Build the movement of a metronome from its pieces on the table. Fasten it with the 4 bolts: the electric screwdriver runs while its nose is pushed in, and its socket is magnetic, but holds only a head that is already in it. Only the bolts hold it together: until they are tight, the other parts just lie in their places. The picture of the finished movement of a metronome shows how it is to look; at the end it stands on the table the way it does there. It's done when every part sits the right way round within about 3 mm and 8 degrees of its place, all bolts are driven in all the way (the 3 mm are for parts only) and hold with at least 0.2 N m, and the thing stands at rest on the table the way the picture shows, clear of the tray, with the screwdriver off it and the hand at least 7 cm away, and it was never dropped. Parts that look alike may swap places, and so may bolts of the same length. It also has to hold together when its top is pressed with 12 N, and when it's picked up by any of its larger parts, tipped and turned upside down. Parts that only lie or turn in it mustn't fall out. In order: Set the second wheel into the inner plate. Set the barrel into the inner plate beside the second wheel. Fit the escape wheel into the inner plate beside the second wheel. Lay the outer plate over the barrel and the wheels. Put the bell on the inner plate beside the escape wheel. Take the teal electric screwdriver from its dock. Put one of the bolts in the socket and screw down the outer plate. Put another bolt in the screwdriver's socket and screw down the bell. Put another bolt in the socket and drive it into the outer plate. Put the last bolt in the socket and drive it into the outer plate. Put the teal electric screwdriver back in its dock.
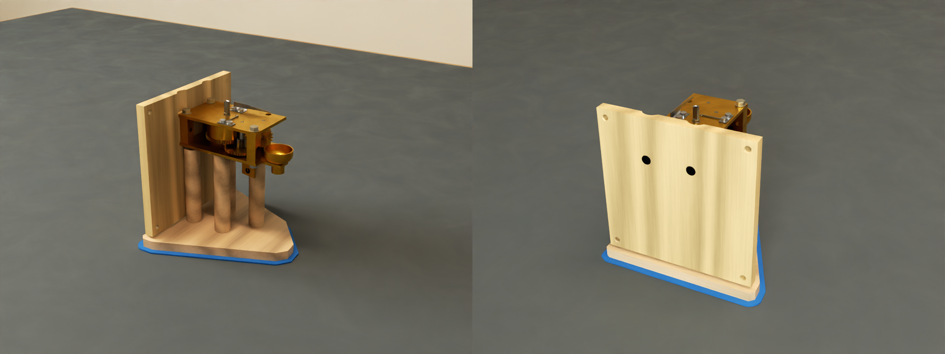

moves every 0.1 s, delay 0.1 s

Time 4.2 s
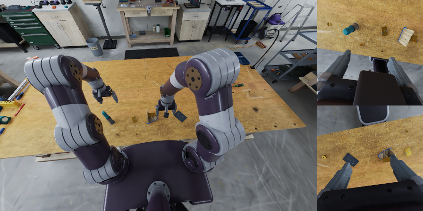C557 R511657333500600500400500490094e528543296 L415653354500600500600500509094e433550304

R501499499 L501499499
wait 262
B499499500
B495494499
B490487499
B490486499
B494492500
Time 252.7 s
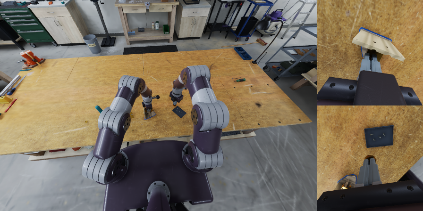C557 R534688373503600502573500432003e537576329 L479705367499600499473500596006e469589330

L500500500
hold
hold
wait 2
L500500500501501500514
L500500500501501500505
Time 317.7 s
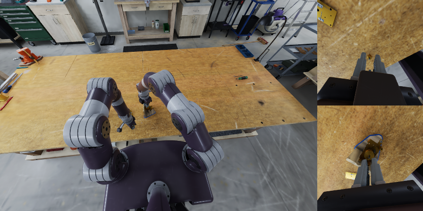C557 R476685367502600503574501432011e503579324 L447705328500600500575500434022e447579317

R500493496 L495490499500494500500
R500491490 L488484499500486500500
R500491482500500500511 L478478497500476500500
R499494472 L468472497500466500500
R499500463499499500500 L463470496500461500500
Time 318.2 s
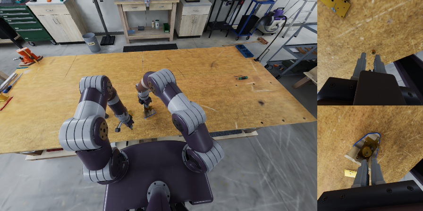C557 R475683363502600503574501432022e503575321 L441699328500600500586500449022e443574313

R500507457 L464473496500463500500
R500513454499499501500 L469479496499469501500
R500519456499499501500 L479486497499479501500
R500523460 L489492499499487501500
R499523468 L496496500
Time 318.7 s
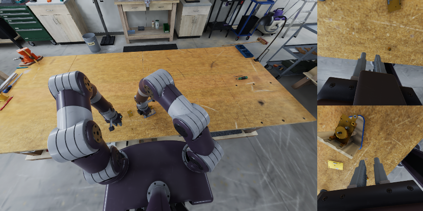C557 R475687342501600503575501434022e499571314 L425688327500600500600500504022e432564306

R499521476499500501500
R501516484
R502510491
R502504496 L501499499
R501501498
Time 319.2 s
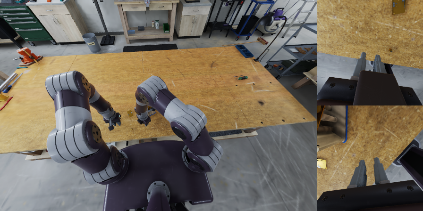C557 R474697331500600502575501434022e494576311 L424687327500600499600500509022e432564305

hold
hold
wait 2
B500508500
B500522499
B500537499
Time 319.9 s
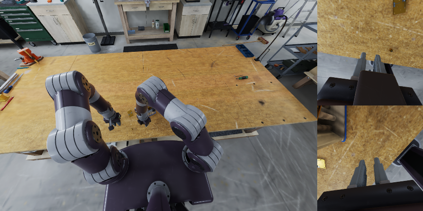C557 R473698331500600501575501434022e493576311 L423686327499600499600501509022e431564305

B500548499
B500551499
B500547499
B500535499
B500518500
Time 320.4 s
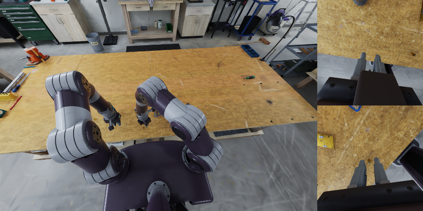C557 R475698331501600502575501434022e498576312 L425687327500600499600500509022e436564306

hold
hold
hold
hold
hold
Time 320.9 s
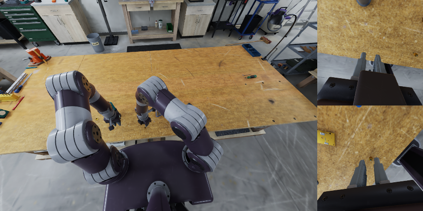C557 R474698331500600502575501434022e493576311 L424687327500600499600500509022e431563305

hold
hold
hold
hold
hold
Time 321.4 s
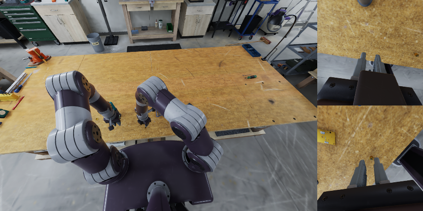C557 R474698331500600502575501434022e494576311 L424687327500600499600500509022e432564305

hold
hold
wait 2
R501501499
R501505499
R502510498
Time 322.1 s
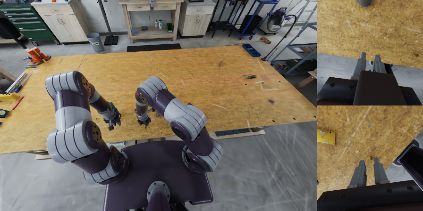C557 R474698331500600502575501434022e494576311 L424687327500600499600500509022e432564305

R502514498
R502515498
R501510498
R501506498
hold
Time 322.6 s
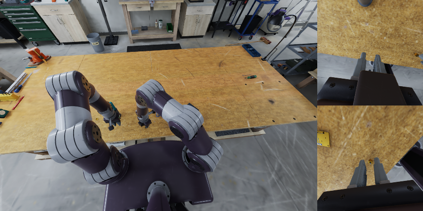C557 R474704330500600501575501434022e492582313 L424687327500600499600500509022e432564305

hold
hold
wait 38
R501502500
R501505500499500500500
R501507500
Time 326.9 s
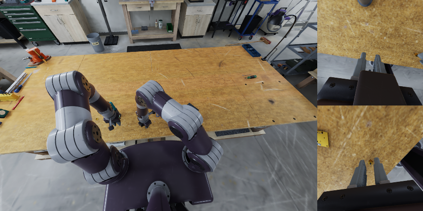C557 R474706331500600501575501434022e492582313 L424687327500600499600500509022e432564305

R501507500
R501508499
R501509499
R501507499
R501504499
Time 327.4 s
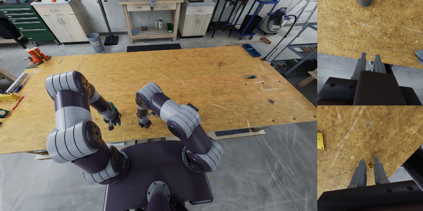C557 R474710331500600500575500434022e491587314 L424687327500600499600500509022e432564305

hold
hold
R501499500500499500478
hold
hold
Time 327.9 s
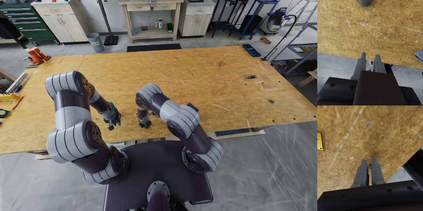C557 R474711331500600500575500434013e491588315 L424687327500600499600500509022e432564305

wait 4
R501498499
R501495499
R501492499
R501489499
R500487499
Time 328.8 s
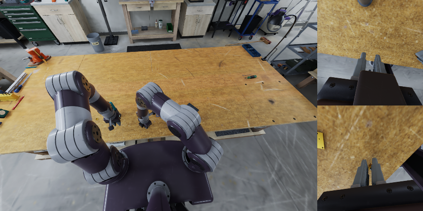C557 R475709331500600500575500434013e491586314 L424687327500600499600500509022e432564305

R500487500
R501492500
hold
hold
hold
hold
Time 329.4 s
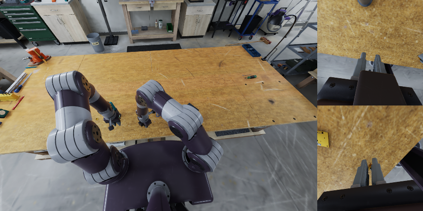C557 R474705331500600500575500434013e492582313 L424687327500600499600500509022e432564305

hold
R501499499
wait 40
R501498499
R502494501
R505487504 L503499500500500500490
R508477508500498500500 L508500502501500499500
R512468513499497500500 L515502505501499498500
R516461517499496500500 L526505509502499497500
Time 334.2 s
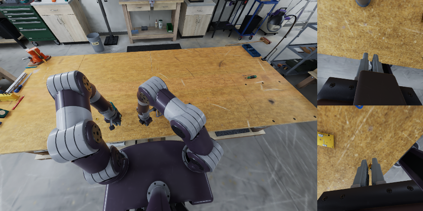C557 R477698333500600500577500436013e495578313 L426687328501600500600499509012e433564306

R519458521499495500500 L537507514502499495500
R523460526499495499500 L546509518502498493500
R527466530499497499500 L550511521502497492500
R531477534499499499500 L551511523501496491500
R534488537499500500500 L551510523500495491500
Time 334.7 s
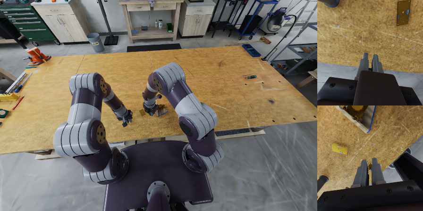C557 R488679346500600499581499441013e508565315 L446692336510599502599490513012e442569310

R536496539499500500500 L552510523498494490500
R537501540499500500500 L553509524497493490500
R536506540499499500500 L553508524497492490500
R534511538 L552508522496492491500
R527516531500499500500 L546507519496492492500
